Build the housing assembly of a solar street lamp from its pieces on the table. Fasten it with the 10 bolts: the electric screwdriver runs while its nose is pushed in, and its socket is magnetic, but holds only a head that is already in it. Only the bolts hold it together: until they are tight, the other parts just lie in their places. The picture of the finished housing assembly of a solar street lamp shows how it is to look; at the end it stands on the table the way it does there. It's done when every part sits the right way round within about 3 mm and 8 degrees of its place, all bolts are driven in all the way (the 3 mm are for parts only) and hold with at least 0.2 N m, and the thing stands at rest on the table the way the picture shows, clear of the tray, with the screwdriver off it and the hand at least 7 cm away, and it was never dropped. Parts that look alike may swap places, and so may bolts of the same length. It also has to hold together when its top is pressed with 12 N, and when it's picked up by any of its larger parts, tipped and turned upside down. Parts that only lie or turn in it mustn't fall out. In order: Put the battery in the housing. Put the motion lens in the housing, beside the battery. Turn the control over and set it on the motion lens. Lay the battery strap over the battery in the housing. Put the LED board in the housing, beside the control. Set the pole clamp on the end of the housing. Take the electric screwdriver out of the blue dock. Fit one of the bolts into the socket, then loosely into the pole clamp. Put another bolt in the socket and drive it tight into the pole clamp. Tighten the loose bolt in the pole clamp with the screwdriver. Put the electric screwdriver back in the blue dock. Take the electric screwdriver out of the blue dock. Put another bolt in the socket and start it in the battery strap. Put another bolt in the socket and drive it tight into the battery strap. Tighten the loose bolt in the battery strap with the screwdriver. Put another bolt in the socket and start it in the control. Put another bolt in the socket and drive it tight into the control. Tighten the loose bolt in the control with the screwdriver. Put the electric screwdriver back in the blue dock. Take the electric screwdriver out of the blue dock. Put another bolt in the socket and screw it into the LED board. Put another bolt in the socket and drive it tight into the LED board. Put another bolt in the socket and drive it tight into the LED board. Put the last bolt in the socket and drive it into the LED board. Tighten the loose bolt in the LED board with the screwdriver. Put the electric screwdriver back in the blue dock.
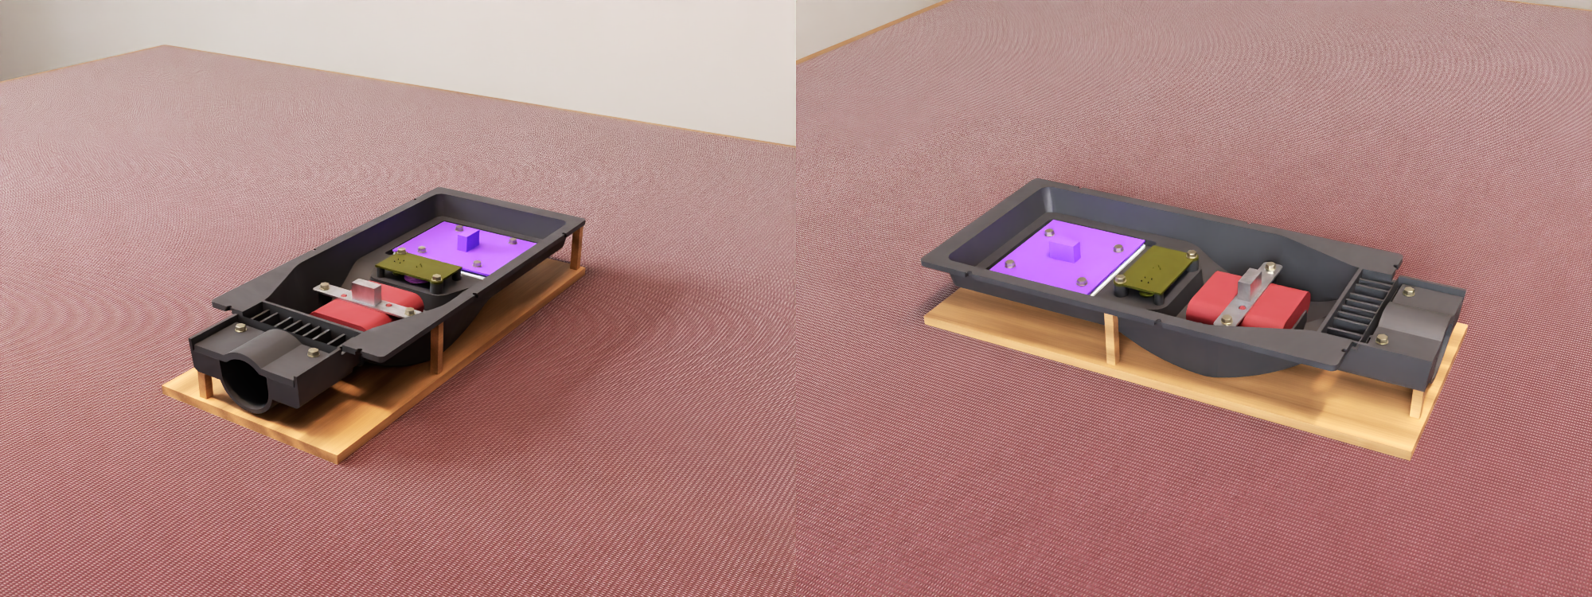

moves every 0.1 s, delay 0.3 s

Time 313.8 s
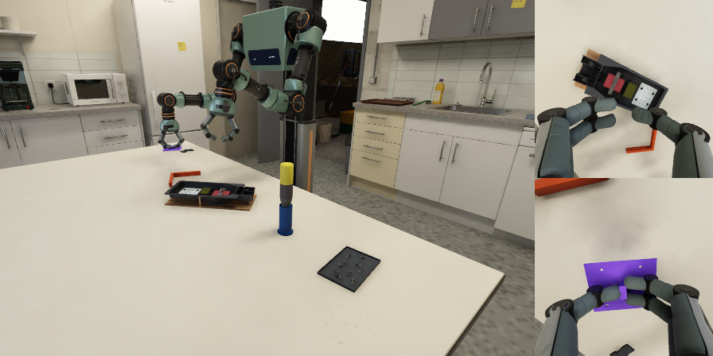C520 R383593604497600494401496485003t500488629i512509630m488509630e444531656 L456556501483598487405480477018t500518629i512483630m488483630e523530555

R499499492500480500500 L501496501
R499499492499480500500
R498499492499480500500
R499500493500480500500m500496497
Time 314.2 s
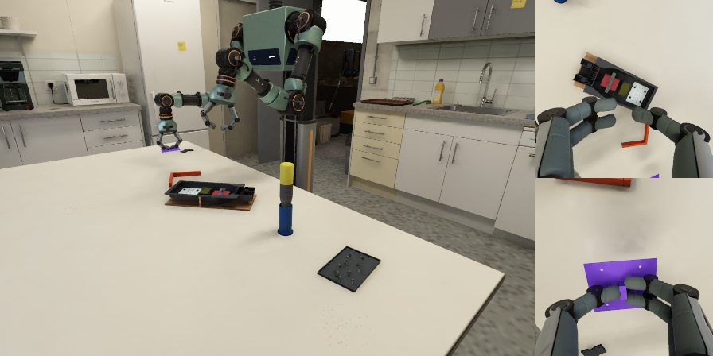C520 R382593601499600494410497457003t500488629i512509630m488509630e442530653 L456548501479597484406476478018t500518629i512483630m488483630e523530554

R498499492500480500500
R499499492499480500500
R499498492499480501500m500496498
R499498492499480501500
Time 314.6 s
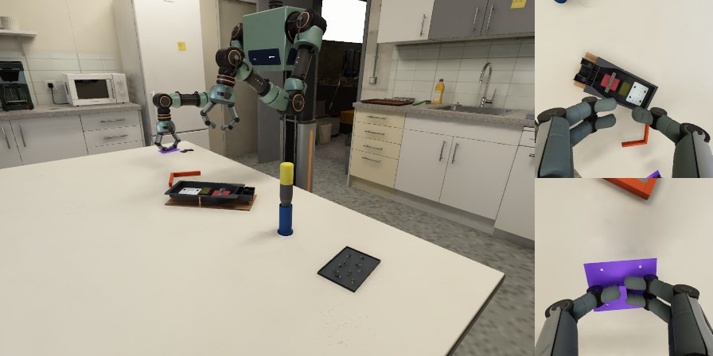C520 R381593598501600493423497436003t500488629i512509630m488509630e441528650 L456548501479597484406476478018t500518629i512483630m488483630e523530554

R498498492500480500500
R498499493500480500500
R498499492499480500500
R499499493499482500500
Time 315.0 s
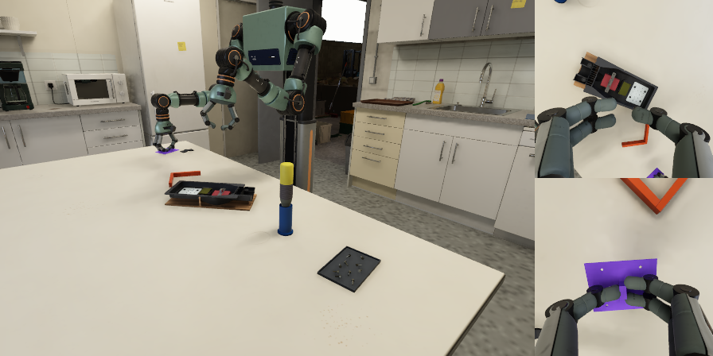C520 R381593595503600493448495415003t500488629i512509630m488509630e440527647 L456548501479597484406476478018t500518629i512483630m488483630e523530554

R499499494500484500500
R499499496500488501500
R500498497500492500500
R501499499500496500500
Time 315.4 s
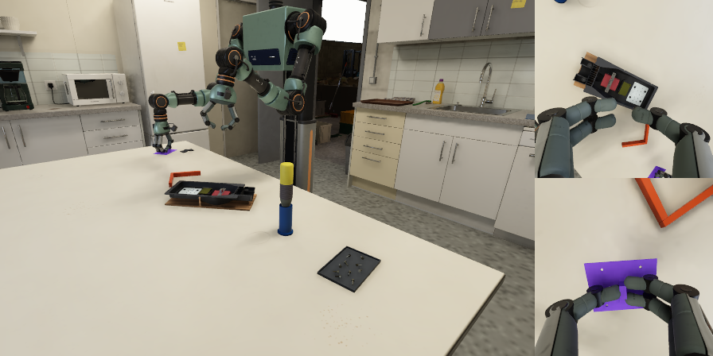C520 R380593592505600494473495404003t500488629i512509630m488509630e438524644 L456548501479597484406476478018t500518629i512483630m488483630e523530554

hold
Rt500504499
hold
hold
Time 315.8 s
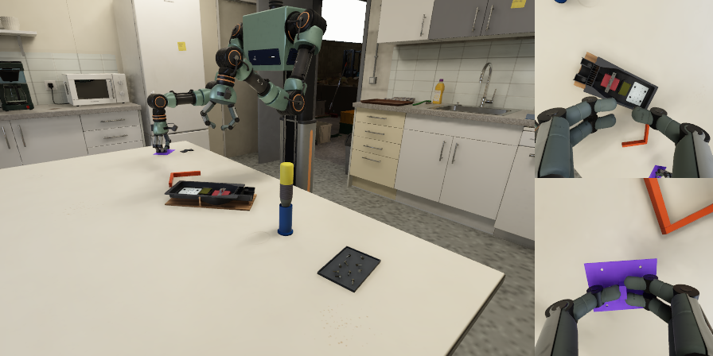C520 R379593590506600495486495401003t500488629i512509630m488509630e437523643 L456548501479597484406476478018t500518629i512483630m488483630e523530554

Rt500504498
B500502500
B501509500
B503519500
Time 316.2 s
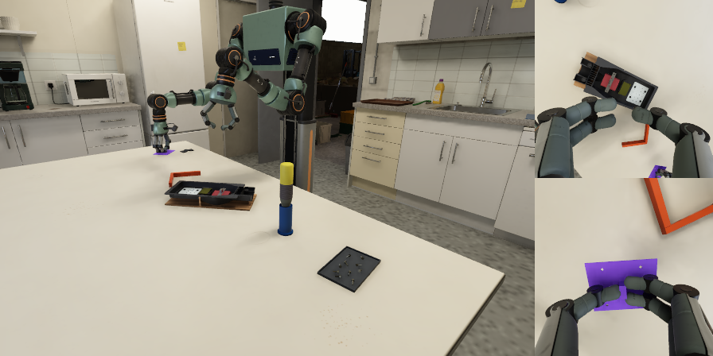C520 R379593590505600495486495401003t500488629i512509630m488509630e437523643 L456548501479597484406476478018t500518629i512483630m488483630e523530554

B505530500
B507541500
B508549500
B509557500
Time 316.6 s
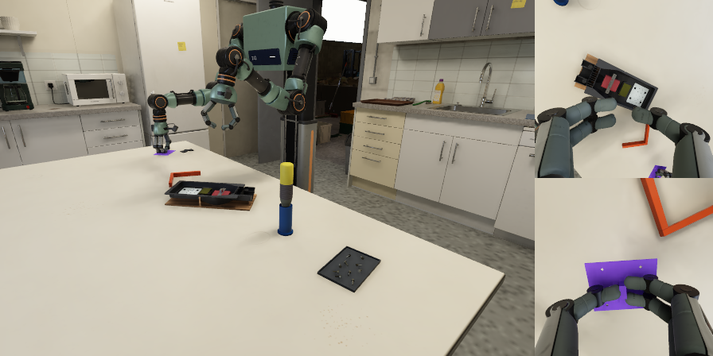C520 R380593588506600494486495401003t500488629i512509630m488509630e439523640 L457548499479597484405476478018t500518629i512483630m488483630e524530551

B509562500
B510568500
B511570500
L502500499 B512571500
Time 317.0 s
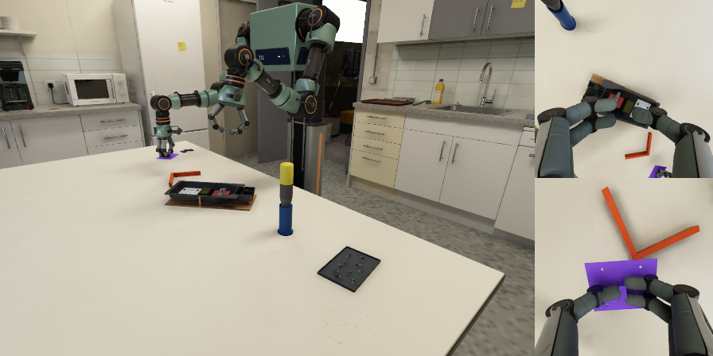C520 R390593571505600495486495401003t500488629i512509630m488509630e448523623 L467548481479597484406476477018t500518629i512483630m488483630e534530534

B512572500
B511568500
B510567501
B509561501
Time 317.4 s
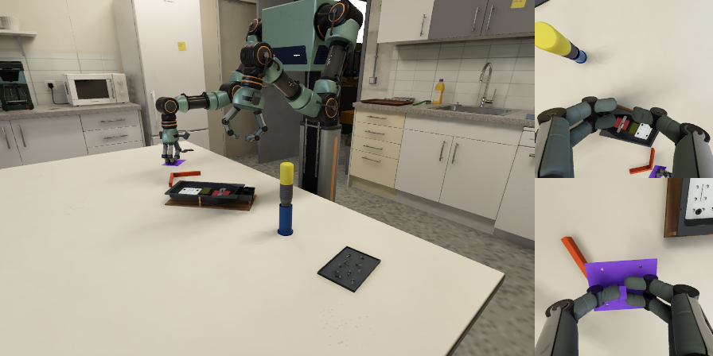C520 R405593546505600494486495401003t500488629i512509630m488509630e462523598 L481548457479597484406476478018t500518629i512483630m488483630e548530509

B508554500
B508546500
B506537500
B504527500
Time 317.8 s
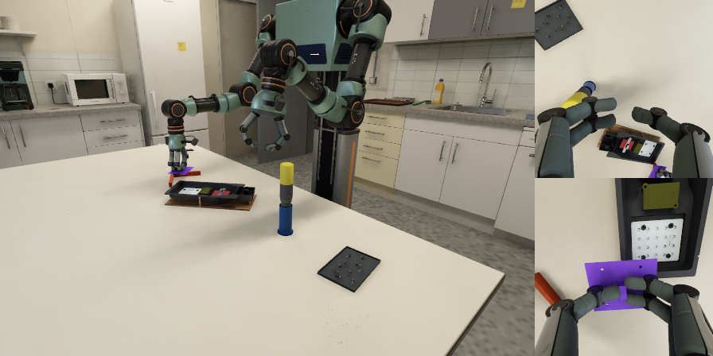C520 R419593521505600495486496401003t500488629i512509630m488509630e476523574 L495548432479597485406476477018t500518629i512483630m488483630e562530486

B502517500
hold
hold
hold
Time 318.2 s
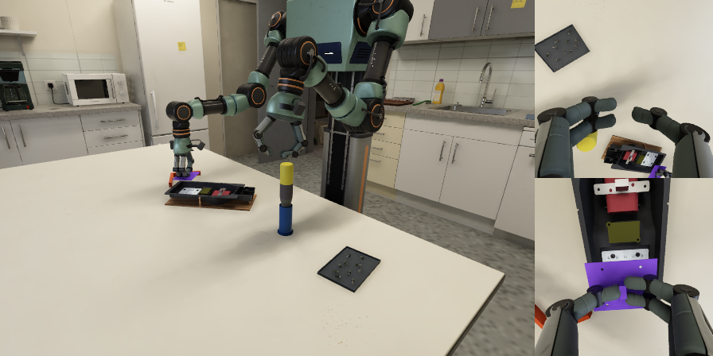C520 R426593508505600495486496401003t500488629i512509630m488509630e484523560 L503548418479597485406476477018t500518629i512483630m488483630e570530472

hold
hold
hold
hold
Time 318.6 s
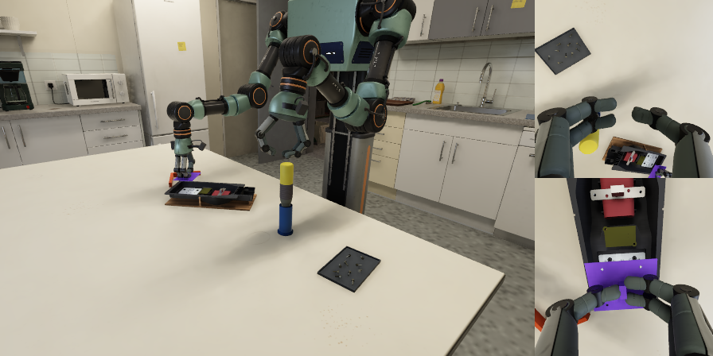C520 R428593506505600495486495401003t500488629i512509630m488509630e485523559 L504548417479597484406476477018t500518629i512483630m488483630e571530470

hold
hold
hold
hold
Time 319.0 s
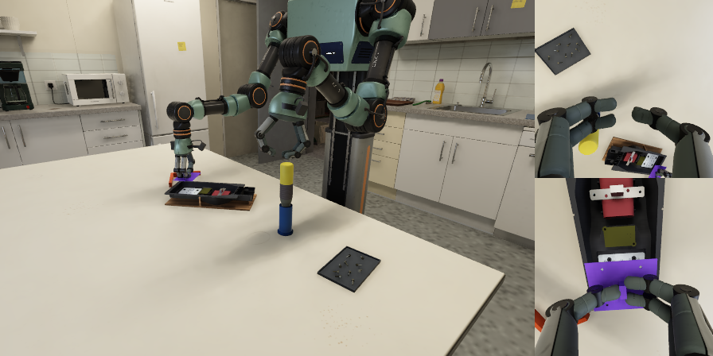C520 R428593506505600495486495401003t500488629i512509630m488509630e485523558 L504548416479597485406476477018t500518629i512483630m488483630e571530470

hold
hold
hold
hold
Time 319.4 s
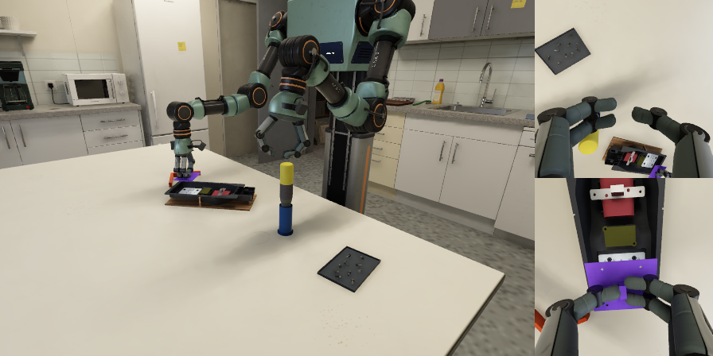C520 R427593506505600495486495401003t500488629i512509630m488509630e485523558 L504548417479597484406476477018t500518629i512483630m488483630e571530470

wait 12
R501501501
R501507501499500501500
R501513500498500501500
R501518501
R500517501
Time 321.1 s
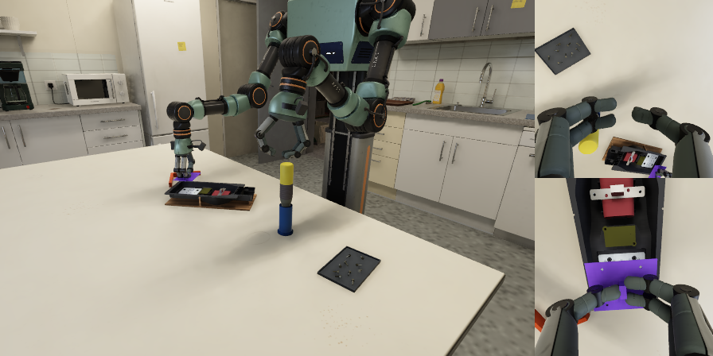C520 R427593506505600495486495401003t500488629i512509630m488509630e485523558 L504548417479597484406476477018t500518629i512483630m488483630e571530470

R500513501
R500507500
hold
R501500501
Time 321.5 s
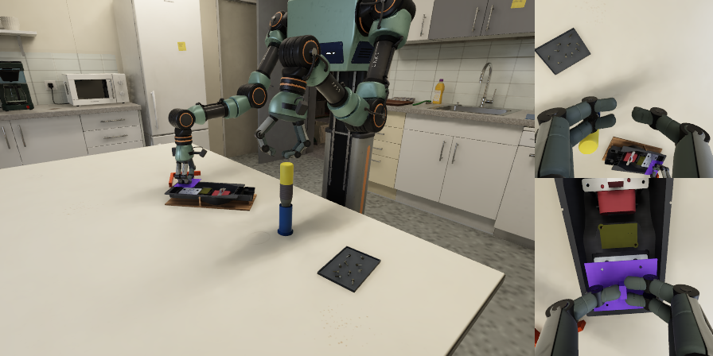C520 R428599506505600493486494401003t500488629i512509630m488509630e485523559 L504548417479597484406476477018t500518629i512483630m488483630e571530470

hold
hold
hold
hold
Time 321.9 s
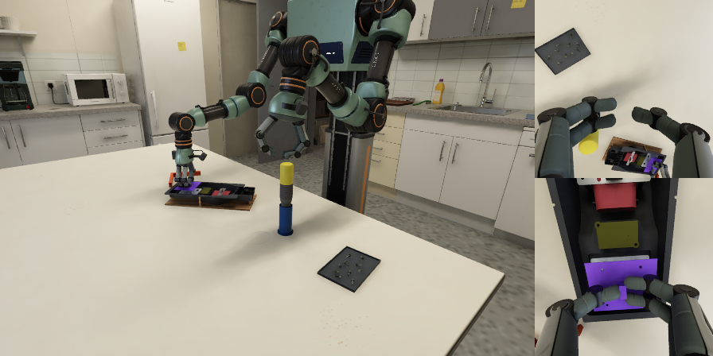C520 R427602506505600493486494401003t500488629i512509630m488509630e484523558 L504548417479597484406476477018t500518629i512483630m488483630e571530470

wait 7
R500501502
R500504502
R500505502501500500500
R500505502
R500505501501501500500
R500505502
